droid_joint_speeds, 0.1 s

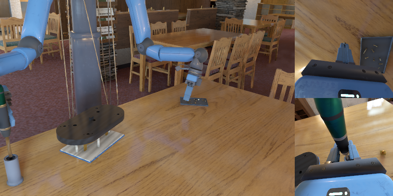R joints 33 27 68 53 -58 116, 701 -435 206, 84 26 -47, 30 -96 0, 30. L joints 32 9 88 17 -102 14, 442 368 61, 6 -30 -95, -67 69 -26, 2. Torso joints 724. Base. Camera 1478 -372 573, -83 41 -38, 43 90 3

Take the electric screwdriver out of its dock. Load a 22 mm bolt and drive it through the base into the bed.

[-0.11, -0.25, 0.58, 0.06, -0.46, -0.02, 1.00, -0.22, -0.09, 0.13, 0.66, -0.05, 0.94, 1.00, 0.000, 0.000, 0.000, 0.00]
